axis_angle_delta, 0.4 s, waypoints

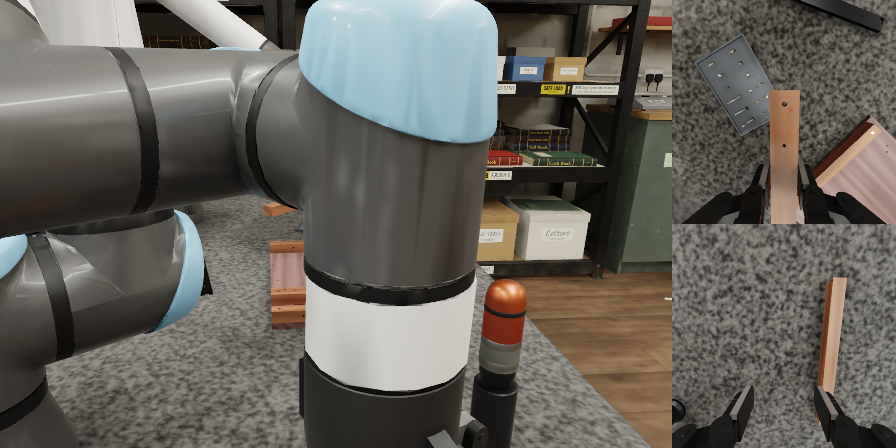R 380 -626 103, -1 1 -100, -89 -46 0, 62. L 406 252 118, 0 0 -100, 71 -71 0, 24. Camera 337 -841 379, 9 95 -30, 100 -9 1

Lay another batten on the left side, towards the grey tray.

right position: 0.0 -1.8 0.0; rotation: -0.33 0.05 -0.94 2.1
left position: 1.8 -9.6 -0.6; rotation: -0.02 0.01 -1.00 26.5; gripper: 0.1
